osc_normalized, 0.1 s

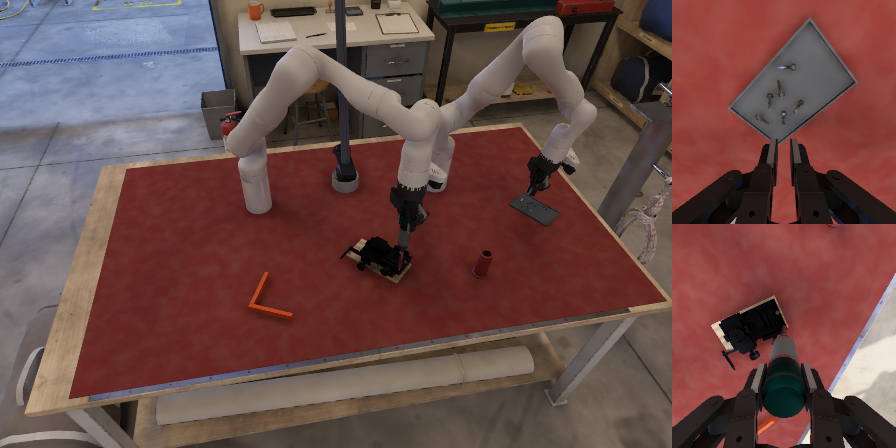R 472 74 256, 1 1 -100, 94 34 1, 34. L 242 612 91, -3 -12 -99, 98 -22 0, 12. Camera 1264 -256 1093, -69 12 -71, 17 98 0

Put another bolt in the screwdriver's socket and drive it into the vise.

[0.000, 0.001, -0.017, 0.000, 0.000, 0.000, 0.99, 0.000, 0.000, 0.000, 0.000, 0.000, 0.000, 0.72]
